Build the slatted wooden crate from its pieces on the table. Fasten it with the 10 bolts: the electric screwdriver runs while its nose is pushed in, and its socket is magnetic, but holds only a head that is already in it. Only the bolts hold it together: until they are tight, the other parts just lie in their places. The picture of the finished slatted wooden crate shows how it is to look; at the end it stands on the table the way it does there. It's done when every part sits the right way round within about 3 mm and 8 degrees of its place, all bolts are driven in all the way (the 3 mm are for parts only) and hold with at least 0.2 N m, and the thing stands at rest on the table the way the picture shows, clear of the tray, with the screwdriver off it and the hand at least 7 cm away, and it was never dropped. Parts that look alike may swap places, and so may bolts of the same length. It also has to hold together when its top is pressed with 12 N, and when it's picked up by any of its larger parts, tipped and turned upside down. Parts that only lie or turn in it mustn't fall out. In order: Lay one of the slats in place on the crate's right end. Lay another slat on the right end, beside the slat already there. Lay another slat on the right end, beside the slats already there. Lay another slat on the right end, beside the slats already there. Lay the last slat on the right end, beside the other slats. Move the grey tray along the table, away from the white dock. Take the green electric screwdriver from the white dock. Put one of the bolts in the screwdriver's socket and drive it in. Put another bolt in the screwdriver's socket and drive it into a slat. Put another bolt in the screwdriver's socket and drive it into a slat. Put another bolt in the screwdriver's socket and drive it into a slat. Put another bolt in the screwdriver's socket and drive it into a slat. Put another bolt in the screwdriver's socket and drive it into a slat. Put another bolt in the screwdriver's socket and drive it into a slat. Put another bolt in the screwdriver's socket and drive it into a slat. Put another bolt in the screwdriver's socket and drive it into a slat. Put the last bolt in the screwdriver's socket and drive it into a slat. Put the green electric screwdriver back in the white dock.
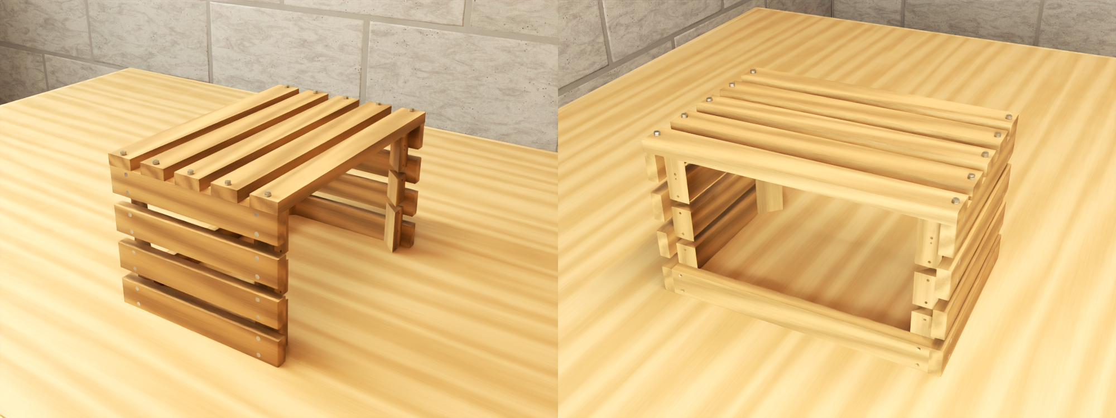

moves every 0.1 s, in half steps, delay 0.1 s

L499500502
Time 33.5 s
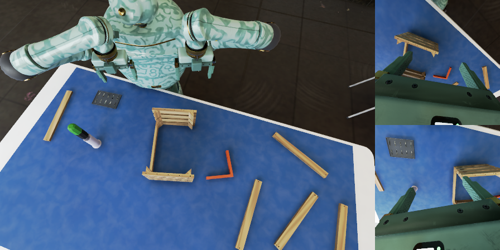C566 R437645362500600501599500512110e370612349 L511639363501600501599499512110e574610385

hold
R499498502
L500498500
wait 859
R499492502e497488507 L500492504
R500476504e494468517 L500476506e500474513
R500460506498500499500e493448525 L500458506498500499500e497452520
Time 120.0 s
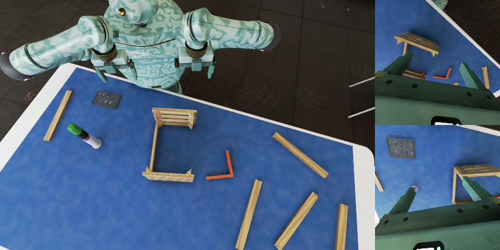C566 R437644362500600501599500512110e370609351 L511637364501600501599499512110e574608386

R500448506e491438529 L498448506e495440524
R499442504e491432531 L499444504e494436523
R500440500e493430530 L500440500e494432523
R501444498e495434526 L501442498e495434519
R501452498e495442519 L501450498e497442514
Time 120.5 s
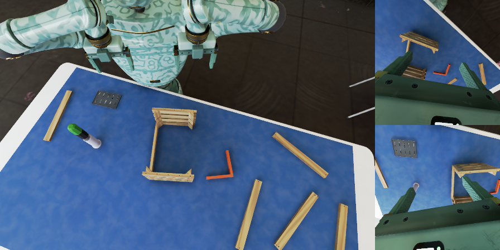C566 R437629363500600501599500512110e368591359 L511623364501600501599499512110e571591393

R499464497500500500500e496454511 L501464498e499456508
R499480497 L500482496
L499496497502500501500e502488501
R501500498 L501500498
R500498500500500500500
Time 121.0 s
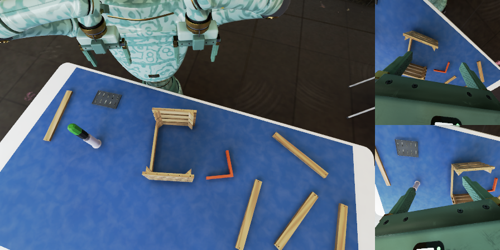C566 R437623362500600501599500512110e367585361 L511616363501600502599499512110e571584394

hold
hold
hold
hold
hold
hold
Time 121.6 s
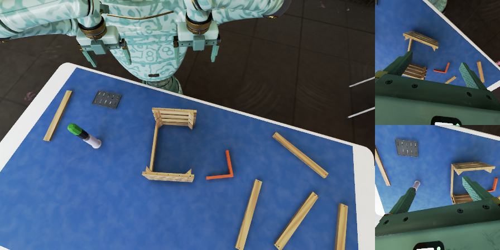C566 R437623362500600501599500512110e367585361 L511616363501600502599499512110e571584394

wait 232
R496502499500502500500 L503504499
R488506493500506500500 L507512494500498500500
R474514484500510500500 L516526487500494500491
R455524472500516500500 L526546476500490500500
R439534462500524500500 L536562466498488499492
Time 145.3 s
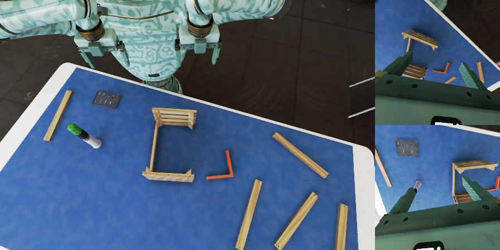C566 R433625359500600501600500507110e362588362 L513621361501600502599499515101e574588394

R428540458500528500500 L542572462498488499500
R422544456500530500500 L545578459500486500492
R421544454499532502500 L547580460500486500500
R421544454499532502500 L547580460498486499491
R421542454499532502500 L547580460498484499500
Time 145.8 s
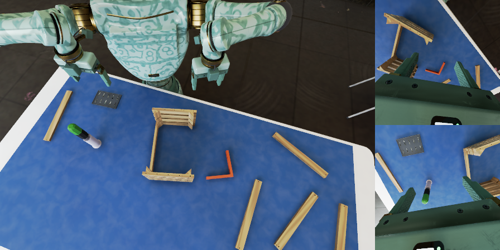C566 R413637348500600502598500480110e345598370 L525641350500600502596499527075e580600394

R419544453499532502500 L548580458498484499492
R420544451499530502500 L546580457498486499500
R420544451497530501500 L546580457500486500492
R421542449497530501500 L548580458500484500500
R428540454500528500500 L550578459498484499500
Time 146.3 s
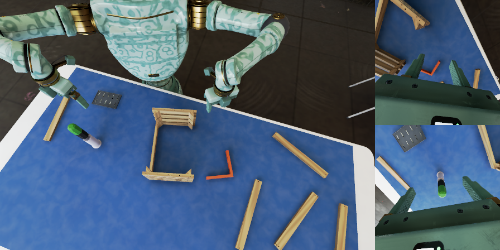C566 R391649335501600501588500453110e334608378 L537663339500600502591499540059e583611393

R439534462500524500500 L550580459498486499500
R455524472497518501500 L550580459498486499500
R474514484497512501500 L548580458498486499500
R488506493 L546578457498484499503
L546580457498484499500
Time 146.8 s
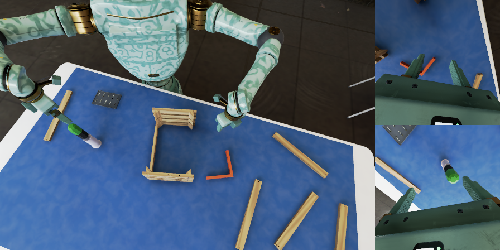C566 R379656328501600501579500439110e332611381 L549683329500600502586499551059e582619391

L543576458498486499496
R500498500 L540568462498488499500
L535558468496490499500
L525540477496492500500
L514524484497494501500
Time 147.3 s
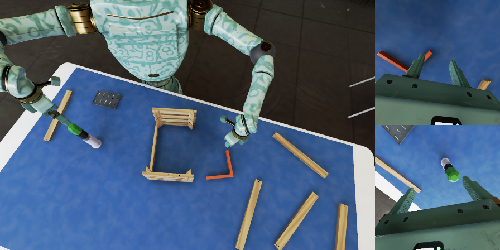C566 R378656328501600501579500438110e331611381 L561704318500600502578499562057e577630384

hold
L501500498
hold
hold
hold
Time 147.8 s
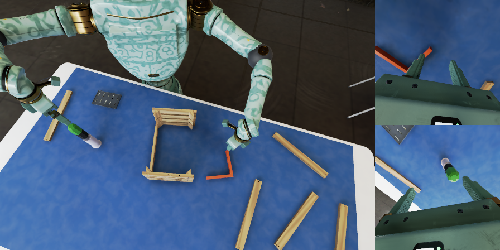C566 R378656328501600501579500438110e331611381 L562706316500600501577499564057e576631384

hold
hold
B501504501
B503513504
B506525507
B509537511
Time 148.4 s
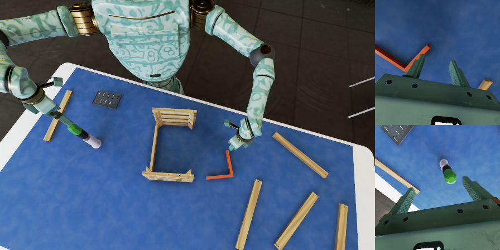C566 R385656326501600501579499439110e338611379 L568706317500600501576499565057e583631384

R506498500 B511548514
B513555516
B514559517
B514561517
B514561517
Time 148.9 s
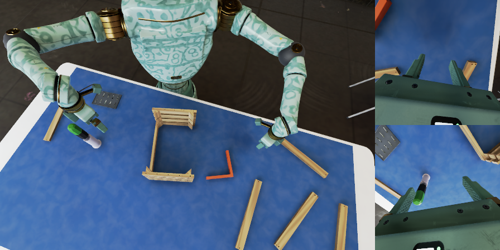C566 R423656319501600501583500444110e372611369 L606706320500600501572499569057e616631389

B513556516
B512549514
B509539511
B506528508
R495500502500500500500 B504515504
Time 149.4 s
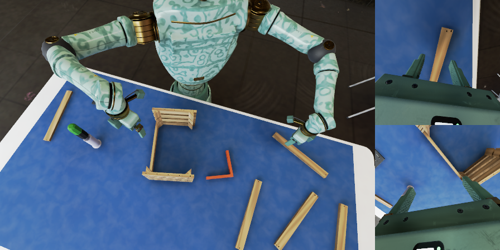C566 R453656315500600501585500448110e400611363 L637706325499600501569500572057e643631394

hold
hold
hold
hold
L502500501
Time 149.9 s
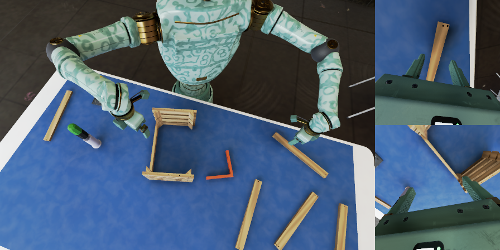C566 R455656315500600501585500448110e402611362 L638706325500600501569500572057e644631394

hold
hold
hold
hold
hold
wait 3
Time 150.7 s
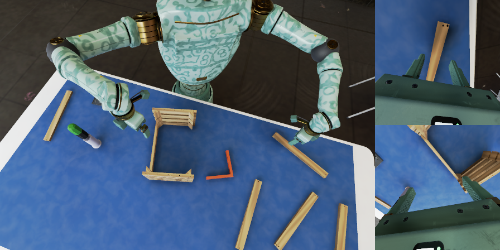C566 R454656315500600501585500448110e401611362 L638706325500600501569500572057e644631394

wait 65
L500506500
L498512499
L496518500
L497522501
L498522499
L498516499
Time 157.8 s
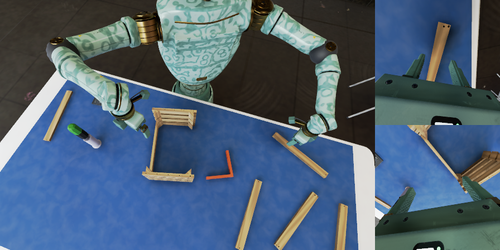C566 R454656315500600501585500448110e401611362 L637710325500600501569499572057e643633393

L498508499
L499502502
hold
hold
L500498500
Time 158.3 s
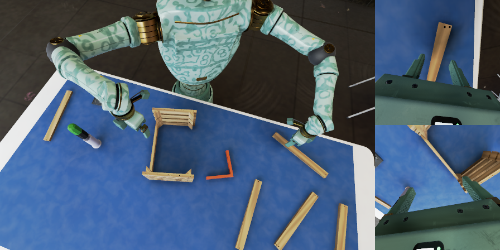C566 R454656315500600501585500448110e401611362 L637712325500600501569500572057e643634393

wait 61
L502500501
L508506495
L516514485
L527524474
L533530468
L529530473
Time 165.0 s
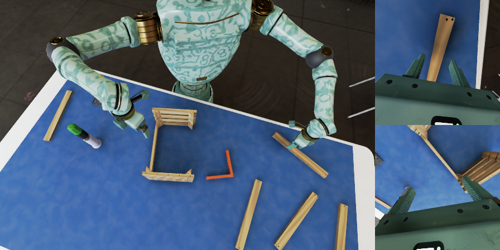C566 R454656315500600501585500448110e401611362 L641716320499600501569499572057e638638387

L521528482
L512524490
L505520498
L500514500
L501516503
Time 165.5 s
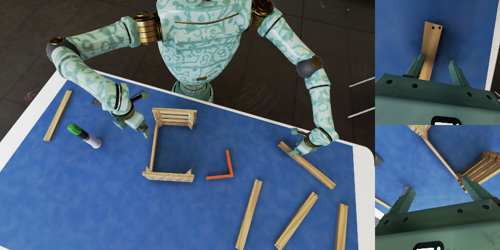C566 R454656315500600501585500448110e401611362 L645722317499600501569500572057e632642382

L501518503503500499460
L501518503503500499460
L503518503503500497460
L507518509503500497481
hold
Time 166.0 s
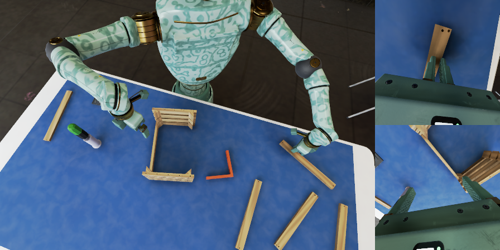C566 R454656315501600501585500448110e401611362 L645722316499600500569501572000e632642382

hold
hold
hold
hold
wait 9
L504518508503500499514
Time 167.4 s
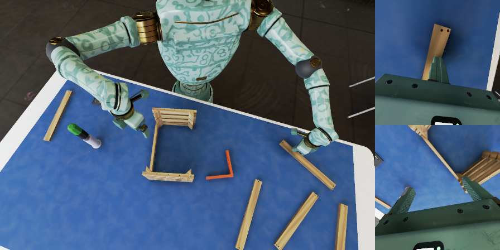C566 R454656315501600501585500448110e401611362 L645722316499600500569501572000e632642382

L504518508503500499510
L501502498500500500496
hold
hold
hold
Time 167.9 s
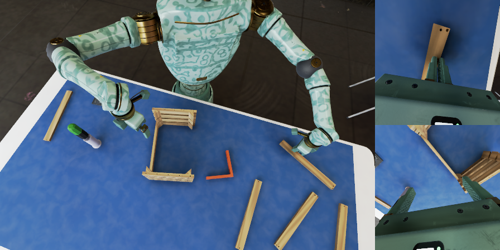C566 R454656315500600501585500448110e402611362 L645722316499600501569500572005e632642382

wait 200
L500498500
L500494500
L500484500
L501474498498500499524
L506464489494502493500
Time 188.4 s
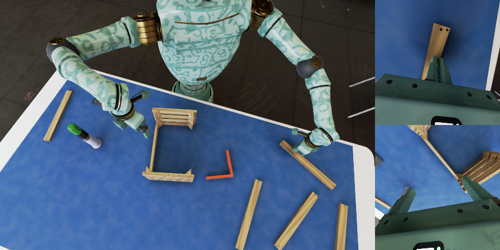C566 R454656315500600501585500448110e401611362 L645720316499600500569500572005e633640383

L512458479489504489540
L518454468485504484500
L522458463482504480500
L519474466485504484500
L514492473488504487500
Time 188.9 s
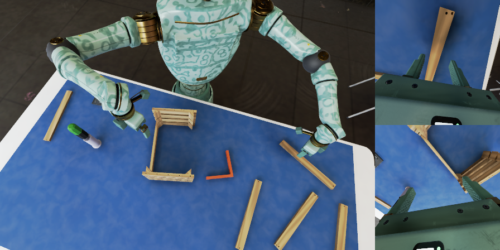C566 R454656315500600501585500448110e401611362 L650710309512599488571500570056e636635384

L508506484492502493500
L504514495
L502512501
hold
hold
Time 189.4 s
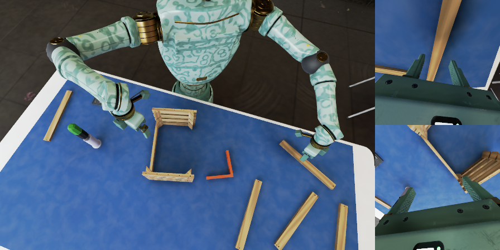C566 R454656315500600501585500448110e401611362 L651712306516597484572500569056e635637383

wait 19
L500500500
L498510499
L498522499499500497500
L500534500
L502540501
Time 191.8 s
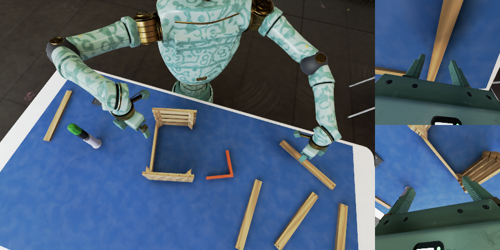C566 R454656315500600501585500448110e401611362 L651714305516597483572500569056e634638383

L499536502
L499526502
L500518500
L500514500
L502508501
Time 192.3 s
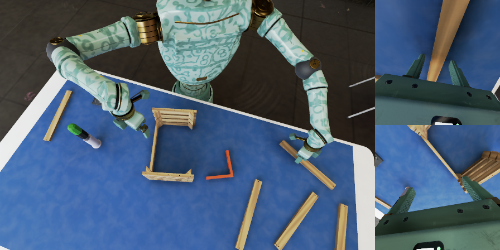C566 R454656315500600501585500448110e401611362 L651723305517597483572500569056e630644381

L502504501
hold
hold
L499498502500500500460
L499498502500500500460
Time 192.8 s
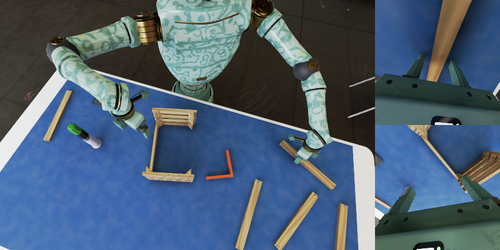C566 R454656315500600501585500448110e401611362 L651724305517597483572500569056e630644381

L500498500500500500460
L500498500500500500490
L500498500500500500490
L499498502500500500490
hold
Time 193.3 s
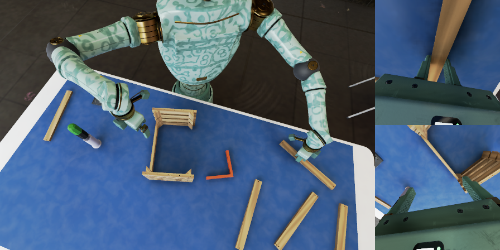C566 R454656315500600501585500448110e401611362 L651724305517597483572500569030e630644381

hold
hold
L500500500
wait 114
L500496500
R504498501501504503500 L500490500
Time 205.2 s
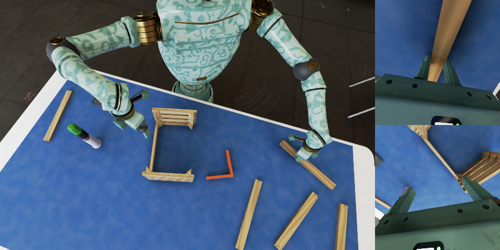C566 R454656315500600501585500448110e401611362 L651724305517597483572499569030e630644381

R507498503504510506495 L497480501
R513498505507518509500 L492468504497502503500
R519498507508524512496 L481458506493502506500
R522496508512528515500 L463452508489504511500
R524496509513530516496 L444448513487508519500
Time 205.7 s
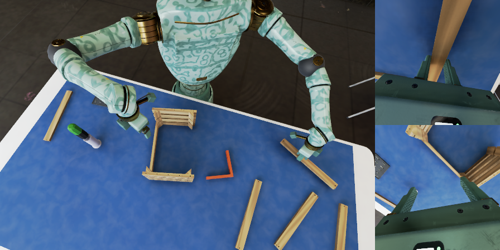C566 R458656316493599507576510436101e408608356 L648717306514597480573504568030e637638386

R525496507514530514500 L425446517483510523500
R527496508517530513495 L414446519479512527500
R526496510517532513500 L409446522478512530500
R526496510517532513496 L409446522478512530500
R528496510517530511500 L406446523478512530500
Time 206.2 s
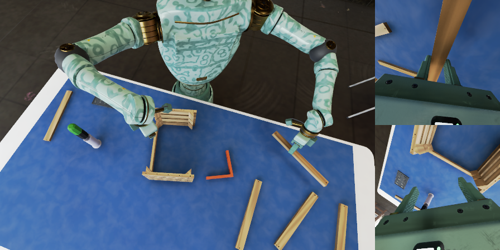C566 R465655318485596525552529420088e418605348 L627703311490592463575532558030e648635401

R528496510518530509496 L406446523480514531500
R528496510519530507500 L408444523481514534500
R529496509519530507496 L408442523481512534500
R531494509519530507500 L407442525482512532500
R531494509519530505495 L407444525482512532500
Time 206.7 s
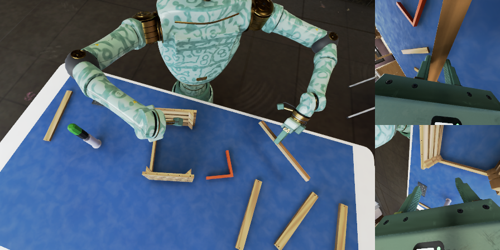C566 R473653321488588546525547416080e427606343 L603688317461577450568561542030e653636411

R531496509520532503500 L409444526481514534500
R531496509521532501496 L411444527483514534500
R531496507519530501500 L409442526485512535500
R533494508520530499496 L410440524485512535500
R533494508520530499500 L409438526485512535500
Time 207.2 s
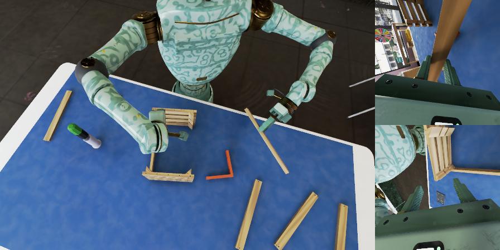C566 R482652323502578563500563422067e432611339 L579673324435554446550583524030e653640415

R532494506520532497496 L409438528485512535500
R534494506521532495500 L409438528487512534500
R534494506521532495495 L411440527487512534500
R534494506519530494500 L413440527487512534500e483530477
R534492506520530492500 L417442529489512534500
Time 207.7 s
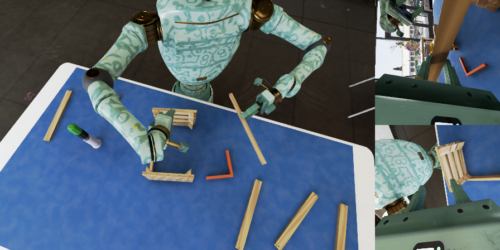C566 R490650324522565573483576437058e432619338 L557658330419528449526596511030e651645412

R535492504518532492500 L426448526491510531500
R535494502519532490500 L439456520493508525500
R537492503519532490500 L458470514496506518500
R535492502518532487503e484552513 L477482511497504509500
R535492502516532487500 L489492507e495506496
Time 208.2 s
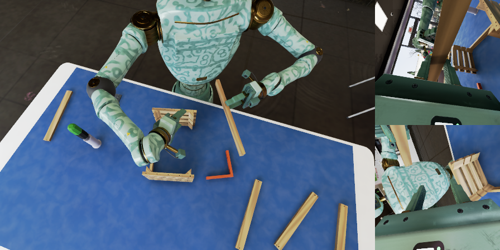C566 R501648325550548572474588460058e429633340 L539645336411502455501600503030e645653405

R534492500516532487495 L497498503499500502500e499500497
R534492500516532485500
R534492500514532484500
R534492500513532483500
R535492498511532483500 L499498502
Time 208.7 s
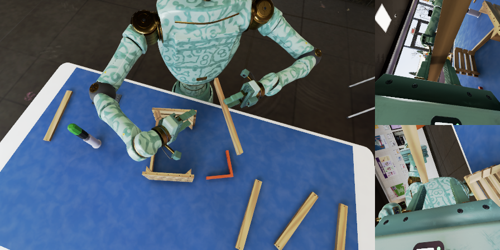C566 R511646325575530559478595480056e423645345 L538645337410501456500600502030e645653405

R535492498511532481500
R534492500511532481500
R532492499510532480500
R532494499507530481500
R534496500506528483500
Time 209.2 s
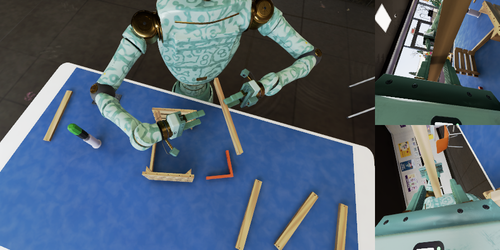C566 R520644324593510536491599495056e419654352 L538645337410501456500600502030e645653405

R538494501504524484500
R541494505502518488500
R538496506501512492500
R531498507
R521500506
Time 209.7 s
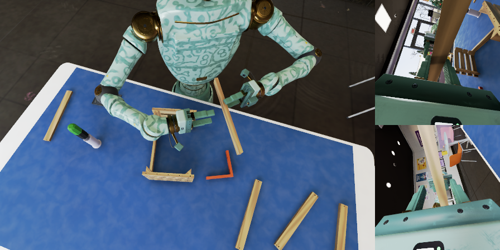C566 R530643324598499521501600499056e421660354 L538645337410501456500600502030e645652405

R509500503
hold
hold
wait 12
R504498501
R513500505
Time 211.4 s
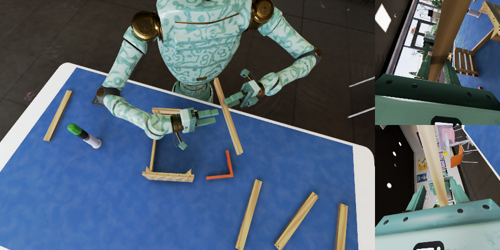C566 R532643325598499520501600499056e422660354 L538645337410501456500600502030e645652405

R523500506
R533500508502500501500
R537502510
R534502511
R525498507
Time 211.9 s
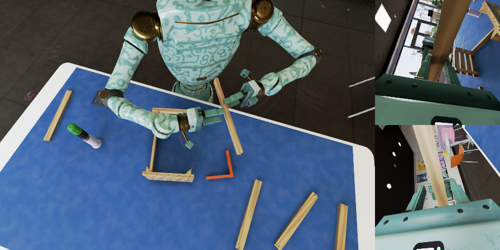C566 R540644326598499521501600500056e427661351 L538645337410501456500600502030e645652405

R515498506
R507500503
hold
hold
R500498500500498500460
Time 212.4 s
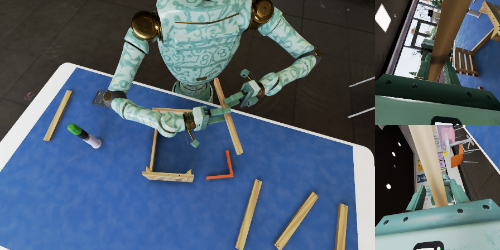C566 R543644327598499520501600500056e429661350 L538645337410501456500600502030e645652405

R500498500500498500460
R499498502500500500460
R499500502500500500490
R499500502500500500490
R501500503500500500490
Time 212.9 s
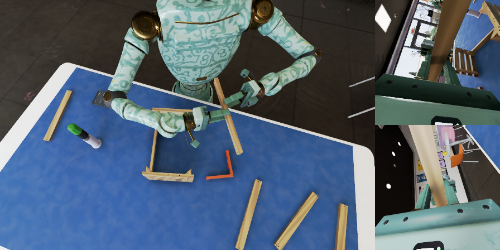C566 R543644327598499521501600500030e429661350 L538645337410501456500600502030e645653405

hold
hold
R499498502
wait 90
L500500500498500499523
hold
L500500500500500500500
L499498502
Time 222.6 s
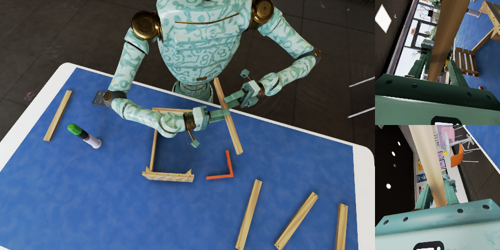C566 R543644327598499521501600500030e429661350 L538645337410501456500600502053e645653405

L499498502
hold
L503500503
L511500506
L519498511
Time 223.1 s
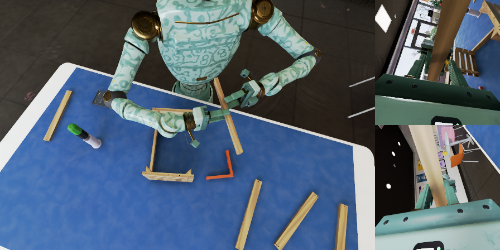C566 R543644327598499521501600500030e429661350 L539645337410501456500600502053e645654406

L530498517
R496500500 L541500522501500496500
R488500498 L550502521505498491500
R480500497500498500500 L554506516507494486500
R474500497499494502500 L553508511512492479500
